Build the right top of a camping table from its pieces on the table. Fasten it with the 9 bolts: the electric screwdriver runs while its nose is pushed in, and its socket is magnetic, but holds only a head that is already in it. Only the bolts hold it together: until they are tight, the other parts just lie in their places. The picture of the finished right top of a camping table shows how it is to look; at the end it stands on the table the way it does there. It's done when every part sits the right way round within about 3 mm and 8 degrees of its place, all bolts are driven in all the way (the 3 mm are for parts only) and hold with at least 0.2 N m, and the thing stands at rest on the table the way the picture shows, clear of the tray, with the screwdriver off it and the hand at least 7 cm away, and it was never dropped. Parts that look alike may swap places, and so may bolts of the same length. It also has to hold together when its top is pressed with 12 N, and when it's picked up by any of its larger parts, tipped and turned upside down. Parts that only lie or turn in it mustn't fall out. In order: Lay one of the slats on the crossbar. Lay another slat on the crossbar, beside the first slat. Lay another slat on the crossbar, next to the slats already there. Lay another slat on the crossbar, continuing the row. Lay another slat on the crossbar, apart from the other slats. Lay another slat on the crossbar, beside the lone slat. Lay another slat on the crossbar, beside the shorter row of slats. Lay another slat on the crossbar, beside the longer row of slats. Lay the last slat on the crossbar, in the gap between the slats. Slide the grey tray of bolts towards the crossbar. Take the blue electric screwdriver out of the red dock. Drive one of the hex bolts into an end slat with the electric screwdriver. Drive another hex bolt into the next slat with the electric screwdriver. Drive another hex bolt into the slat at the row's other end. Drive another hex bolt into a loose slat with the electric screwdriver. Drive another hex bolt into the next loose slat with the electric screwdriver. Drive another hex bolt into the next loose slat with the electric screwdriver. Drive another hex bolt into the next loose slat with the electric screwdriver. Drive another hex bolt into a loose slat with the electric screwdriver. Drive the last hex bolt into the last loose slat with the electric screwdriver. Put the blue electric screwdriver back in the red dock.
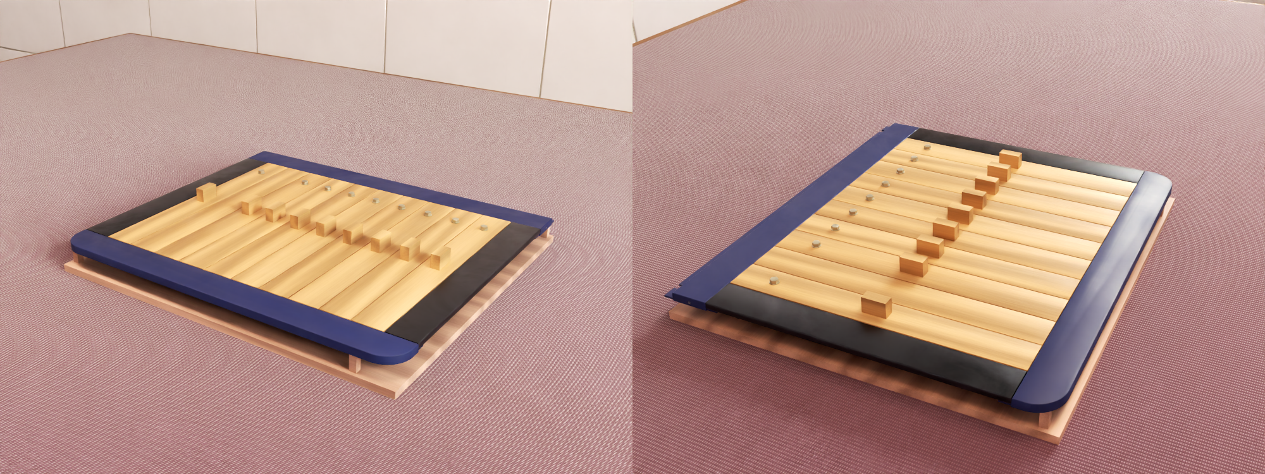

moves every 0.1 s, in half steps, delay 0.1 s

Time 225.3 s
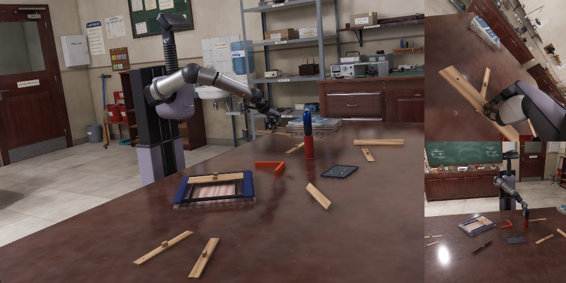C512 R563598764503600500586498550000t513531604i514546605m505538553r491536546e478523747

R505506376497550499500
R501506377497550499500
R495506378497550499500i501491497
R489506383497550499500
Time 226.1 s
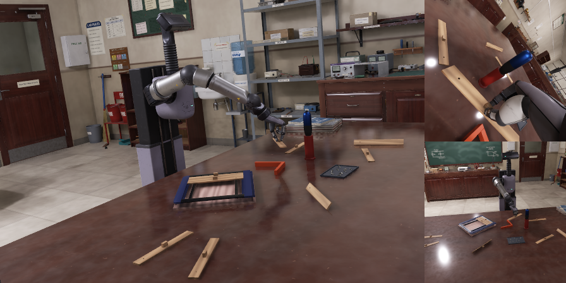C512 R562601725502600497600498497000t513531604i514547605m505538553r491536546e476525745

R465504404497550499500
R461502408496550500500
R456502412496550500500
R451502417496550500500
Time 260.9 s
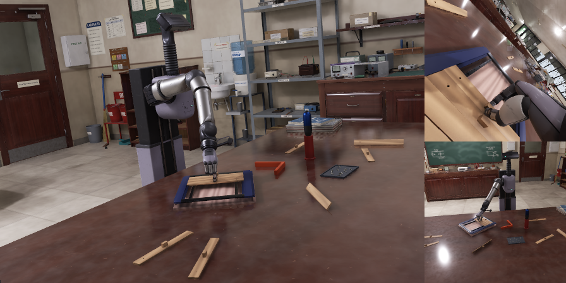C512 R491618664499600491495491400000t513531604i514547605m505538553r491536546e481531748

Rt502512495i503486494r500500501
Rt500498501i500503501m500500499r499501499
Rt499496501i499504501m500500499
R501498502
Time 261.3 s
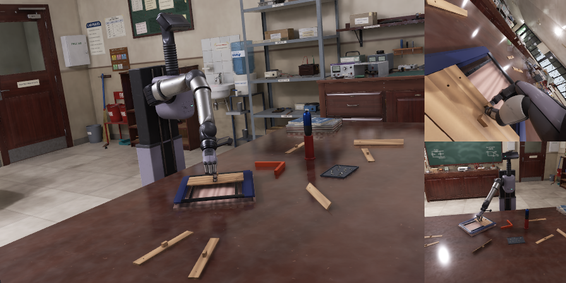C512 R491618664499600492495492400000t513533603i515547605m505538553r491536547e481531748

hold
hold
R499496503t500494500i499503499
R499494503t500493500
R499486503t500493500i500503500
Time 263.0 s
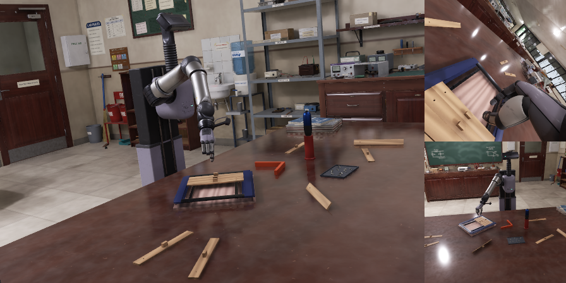C512 R490598665499600492495492400008t513525604i513554605m505537560r492534555e478515752

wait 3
Rm500499501
B500503500
B500511500
B500522500
B499534499
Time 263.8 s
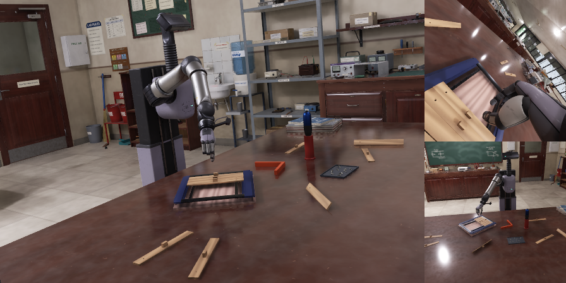C512 R491599666499600492495492400008t513525604i513554605m505536563r492534555e479515753

B499545499
B499553499
B499559500
B499563499
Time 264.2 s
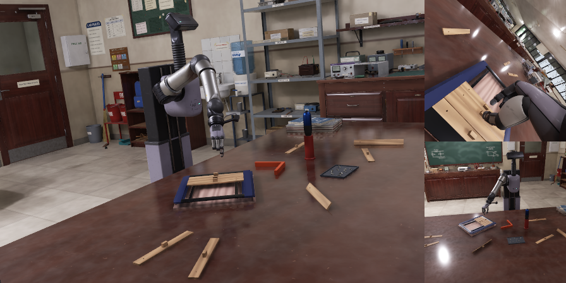C512 R502598681499600492495492400008t513525604i513554605m505536563r492534555e490515768

B500565499
B499565499
B499563499
B499557499
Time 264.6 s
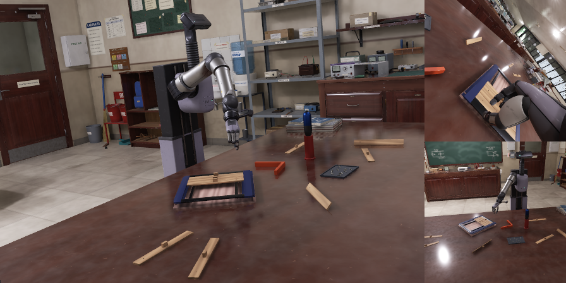C512 R519598703499600492495492401008t513525604i513554605m505536563r492534555e506515790

B500550500
B499541500
B499531499
B500520499
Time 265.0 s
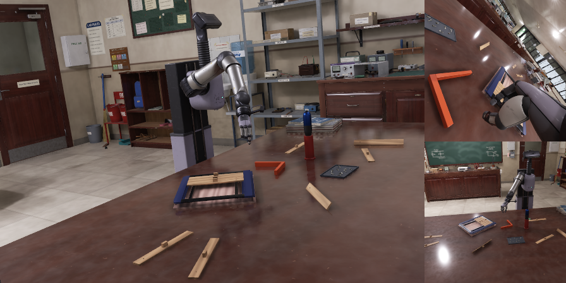C512 R532598721499600491494491401008t513525604i513554605m505536563r492534555e519515807

hold
hold
hold
hold
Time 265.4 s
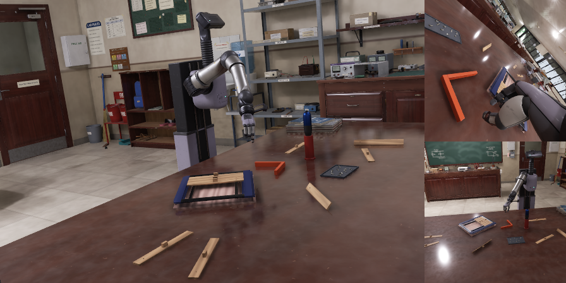C512 R535598725499600491494491401008t513525604i513554605m505536563r492534555e522515811

hold
hold
hold
hold
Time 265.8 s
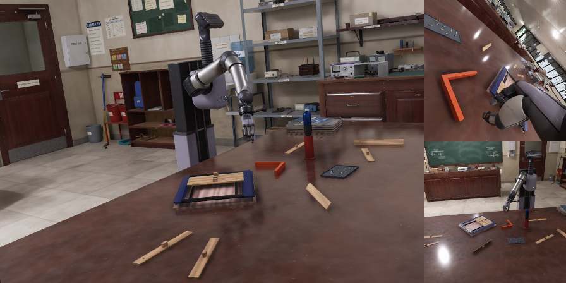C512 R535598724499600492494492401008t513525604i513554605m505536563r492534555e522515811

hold
hold
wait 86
Re494496496
Re487492491
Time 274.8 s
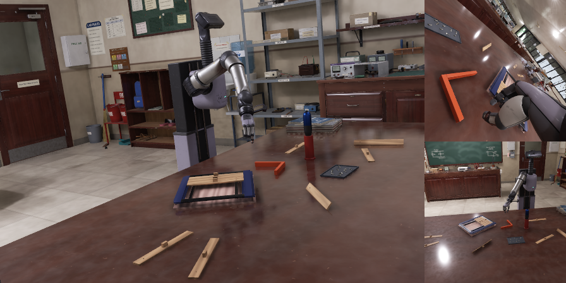C512 R534598724499600492494492401008t513525604i513554605m505536563r492534555e522515811

Re480488487
Re478488486
Re477488485
Re474488484
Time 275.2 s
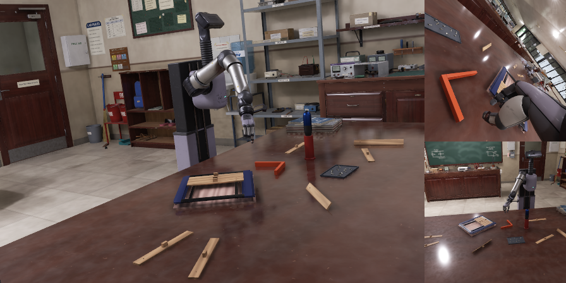C512 R534598724499600492494492401008t513525604i513554605m505536563r492534555e520514810

Re472488483
Re469488482
Re465488479
Re462488476
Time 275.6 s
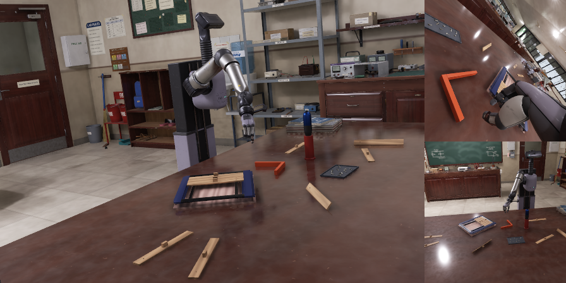C512 R534598724499600492494492401008t513525604i513554605m505536563r492534555e516512807

R505492511497498504500
R512482525496494511500e500482513
R527468551493488521500
R541456580488482530500
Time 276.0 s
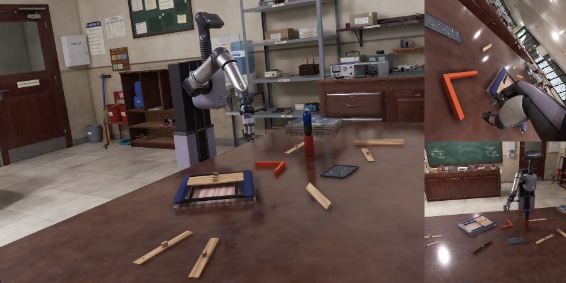C512 R536596728495599490497490401008t513525604i513554605m505536563r492534555e514509808

R556458602487478537500e562466599
R566468617486476540500
R573486622488478539500e557488599
R576502621489480537500e547498582
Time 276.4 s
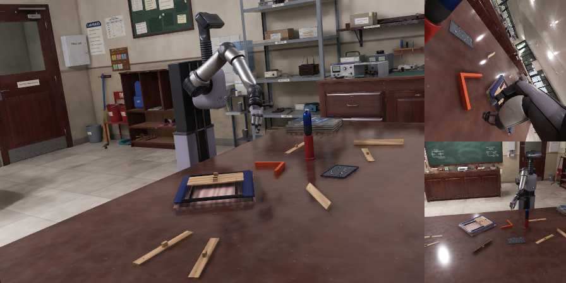C512 R544591742479596482511484402008t513525604i513554605m505536563r492534555e522505820

R577518618492482533500e533504553
R579530613493482528500e522512527
R581540612494484525500e519522506
R585548610495484522500e521536492
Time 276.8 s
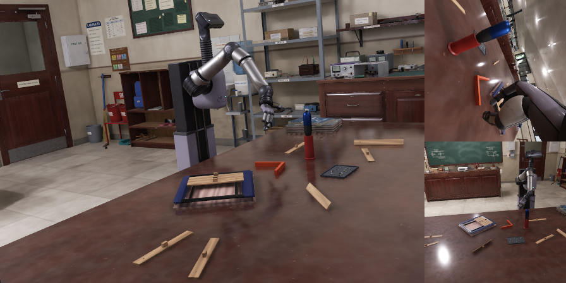C512 R556595761464590474524482404008t513525604i513554605m505536563r492534555e528505831

R586552609496484520500e523550484
R588556608497486517500e528564480
R589552610497486517500e531572482
R591544609499486516500e535578494
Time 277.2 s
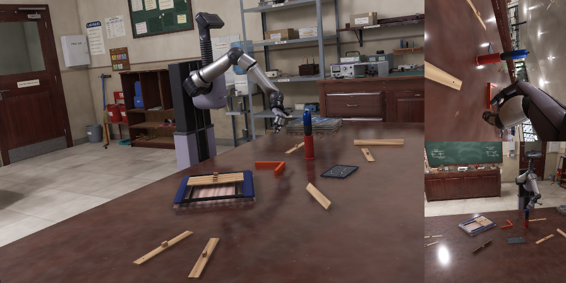C512 R572604780456584468535484408008t513525604i513554605m505536563r492534555e533515828

R592534611499484516500e535580503
R594526612499484516500e534586510
R596516611501482515500e533592517
R600510609503480514500e530598530
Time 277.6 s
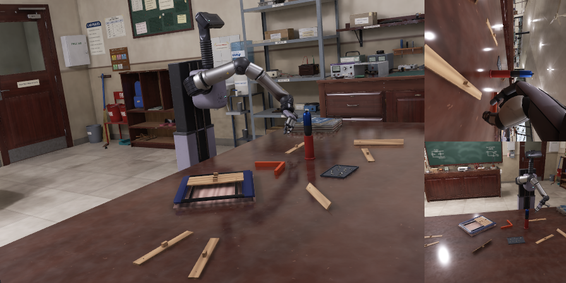C512 R586609796451580464543486411008t513525604i513554605m505536563r492534555e538525829

R599506599504474513500e527598538
R595502585504470513500e523590547
R568498543507464510500
R534496492508458507500
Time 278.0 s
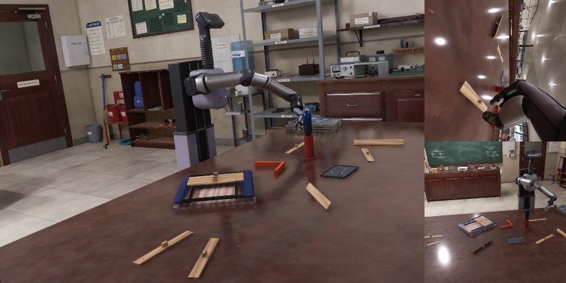C512 R601610811451577459556492418008t513525604i513554605m505536563r492534555e542541834

R495496440510458502500
R463498405510460497500
R440504391509466496500
R432512393508472494500
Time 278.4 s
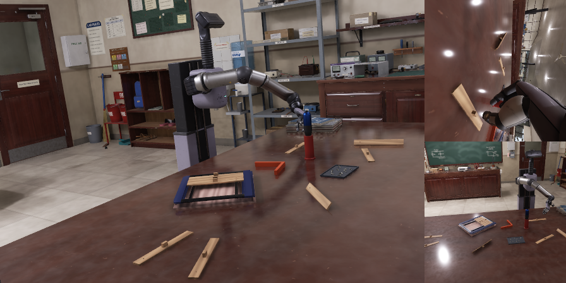C512 R601610802460578452573496432008t513525604i513554605m505536563r492534555e540537827

R444524421506480495500e450470429
R466534452
R484532481
R495522494
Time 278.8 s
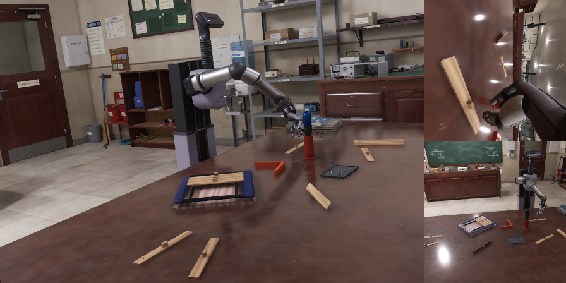C512 R593614789467580451580496441008t513525604i513554605m505536563r492534555e531530815

hold
hold
hold
hold
hold
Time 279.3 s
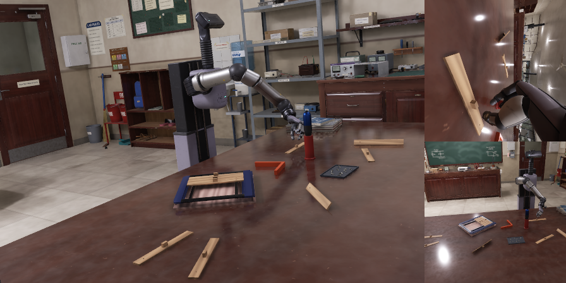C512 R593616789467581451580496441008t513525604i513554605m505536563r492534555e531532814

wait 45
R500504500
R500516500
R499528498500498500500
R498536496
R498536496
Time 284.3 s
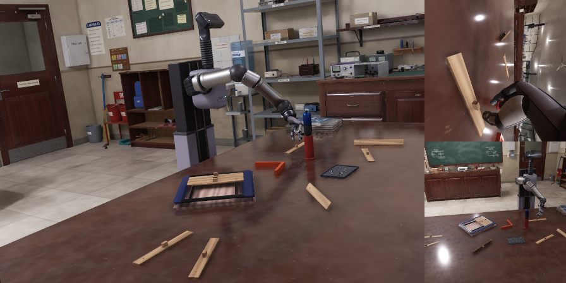C512 R593619788467581451581496441008t513525604i513554605m505536563r492534555e532534815

R499534498
R499526503
hold
hold
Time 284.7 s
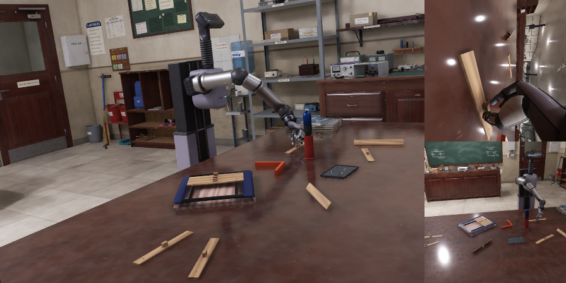C512 R593624788467581450581497441008t513525604i513554605m505536563r492534555e533537815

hold
hold
Rt500504500i500496500
hold
Rt500504500i500496500
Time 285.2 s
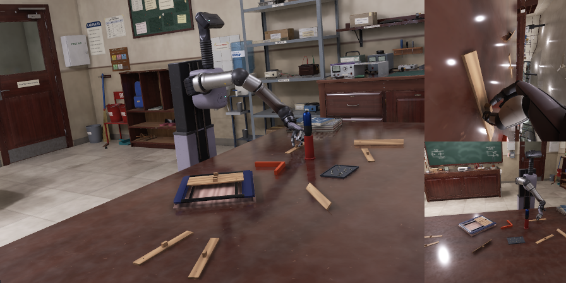C512 R593624788468581450581497441006t513526604i513552605m505536563r492534555e533538815

Rt500504500i501496500
Rt500504500i500496500
Rt500504500i500496500
Rt500501500i500498500
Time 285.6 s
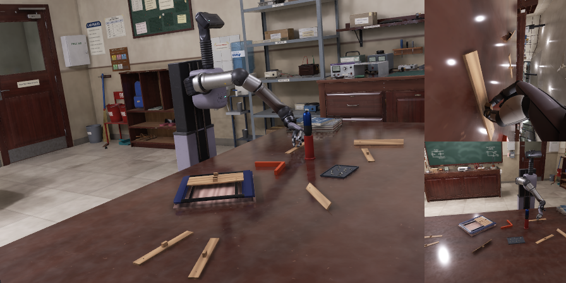C512 R593624788468581450581497441000t513530604i513548605m505536563r492534555e533538815

Rt501504498i501495498m500500499
Rt501509496i502491496m500500497r500500498
Rt501512496i502489496
Rm500500497r500500498
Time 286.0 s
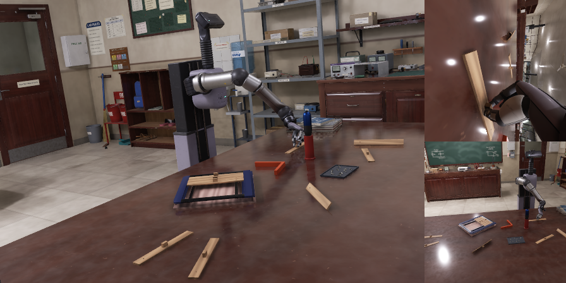C512 R593624788468581450581497441000t513530604i514547605m505536562r492534555e533538815

Rm500500497r500500498
Rt501510497r500500498
Rm500500497r500500498
Rr500500498
Rm500500497r500500498
Rr500500498
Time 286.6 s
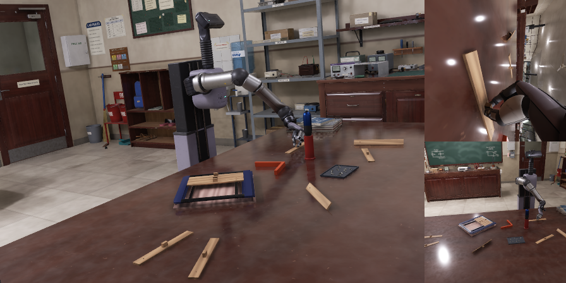C512 R593624788468581450581497441000t513531604i514547605m506536556r492534550e533538815

Rm500500498r500501498
Rm500501498r500501498
hold
Rr500501499
Rr500501499
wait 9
R500488500
R500476500
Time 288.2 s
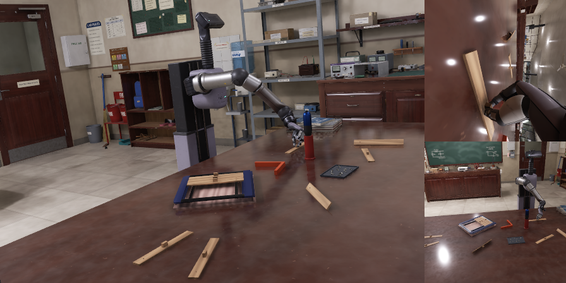C512 R593624788468581450581497441000t513531604i514547605m506537553r492536547e533538815

R500450500
R501428502e484452490
R499402503
R497384504
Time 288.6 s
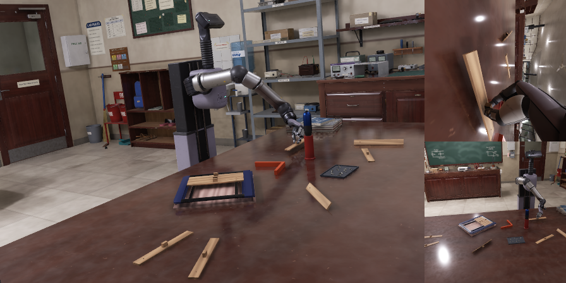C512 R593618788468581450581496441000t513531604i514547605m506537553r492536547e532533815

R497392504
R499414503
R499446503
Re491488495
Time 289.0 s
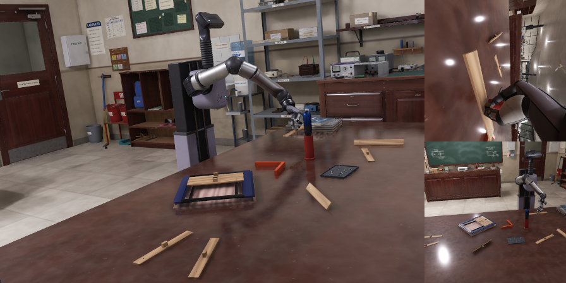C512 R593602788468581450581496442000t513531604i514547605m506537553r492536547e528522814

Rt502510497
hold
hold
hold
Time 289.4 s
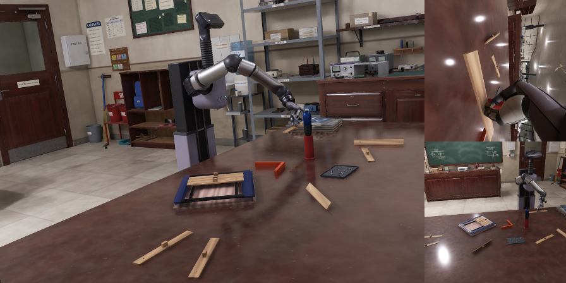C512 R593599788468581450581496441000t513531604i514547605m506537553r492536547e527520813

Rt501510496
hold
hold
hold
hold
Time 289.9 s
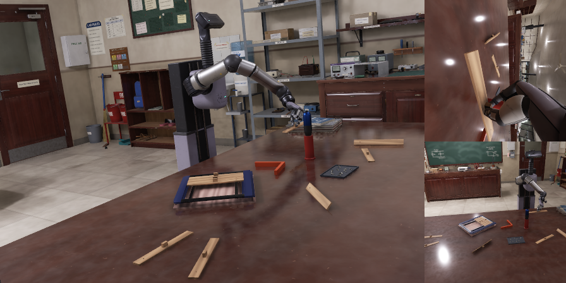C512 R593599788468581450581496441000t513531604i514547605m506537553r492536547e527520813

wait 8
Ri502490496
hold
hold
hold
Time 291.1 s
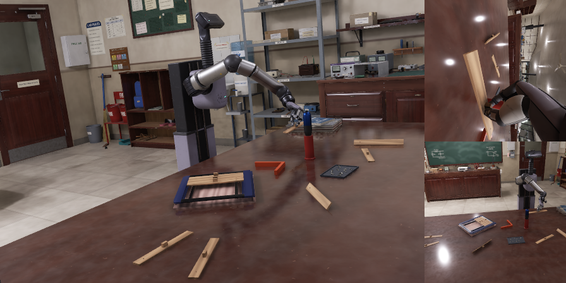C512 R593599788468581450581496441000t513531604i515546605m506537553r492536547e527520813

hold
Rt502510497
hold
hold
hold
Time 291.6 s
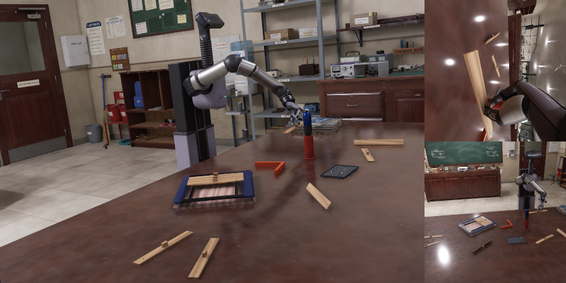C512 R593599788468581450581496441000t513531604i515546605m506537553r492536547e527520813

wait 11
B500499500
B500495500
B500489500
B500482500
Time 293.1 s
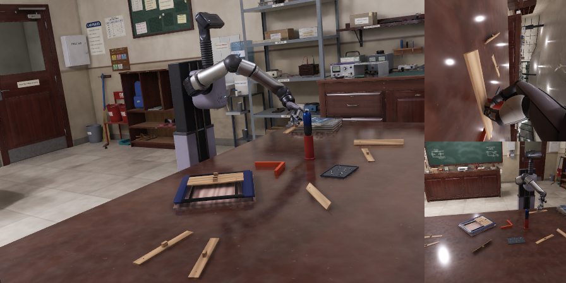C512 R593599788468580450581496441000t513531604i515546605m506537553r492536547e526520812

B500475500
B500468500
R497498499 B500462500
Rt502510497 B500456500
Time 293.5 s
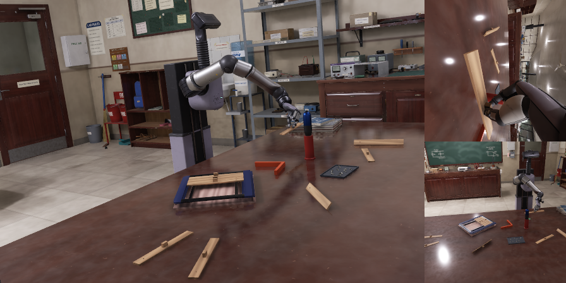C512 R586599780467580450581496441000t513531604i515546605m506537553r492536547e520520804

B500450500
B500445500
B501441500
B501437500
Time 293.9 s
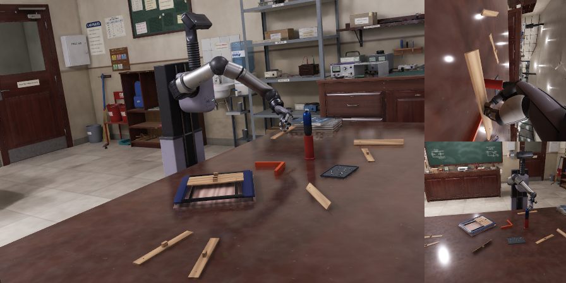C512 R573599763468580450581496441000t514531604i515546605m506537553r492536547e507520788

B500434500
B500432500
B500429500
B500428500
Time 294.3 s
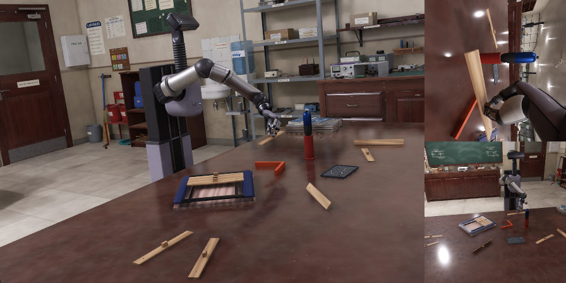C512 R556599741468581450581496441000t514531604i515546605m506537553r492536547e489520765

B500427501
B501428500
B501428500
B500430500
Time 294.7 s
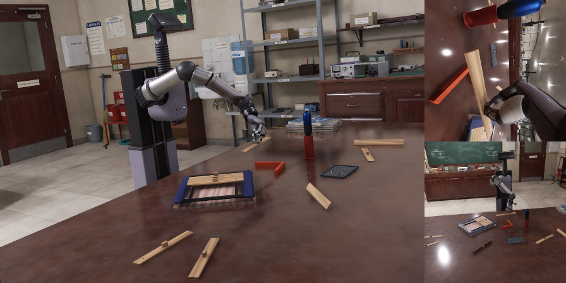C512 R536599716468581450581496441000t514531604i515546605m506537553r492536547e470520741

B500432500
B500435500
B500438500
Rt502510496 B500442500
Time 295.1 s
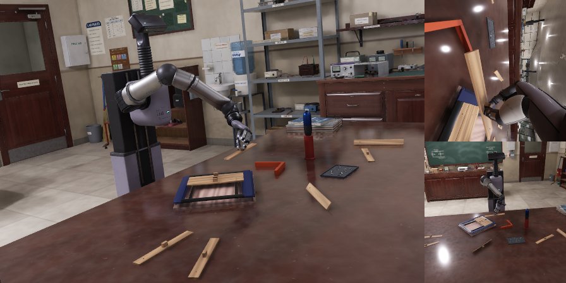C512 R518599692468581450581496441000t514531604i515546605m506537553r492536547e452520717

B501447500
B501452500
B500458500
Rt502510497 B500464500
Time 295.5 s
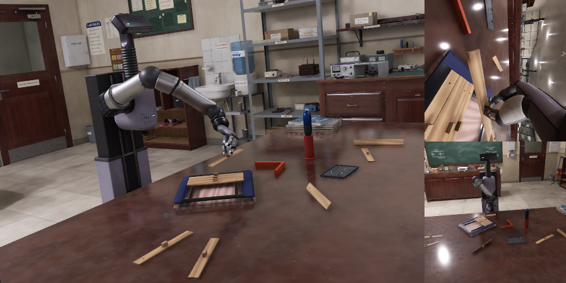C512 R504599673468581450581496441000t514531604i515546605m506537553r492536547e437520699

B500470500
B500477500
B500484500
B500491500
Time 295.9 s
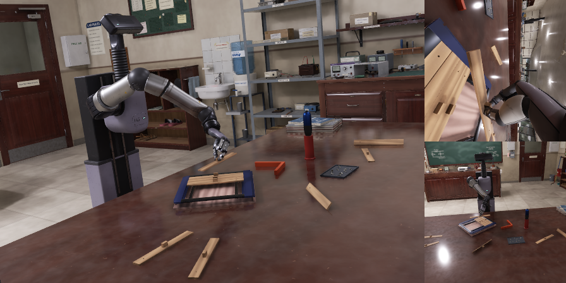C512 R495599663468581451581496441000t514531604i515546605m506537553r492536547e429520688

hold
hold
hold
hold
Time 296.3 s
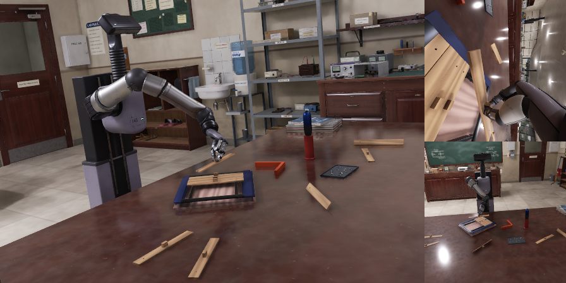C512 R494599661468581450581496442000t514531604i515546605m506537553r492536547e428520686

hold
hold
hold
hold
Rt501510497
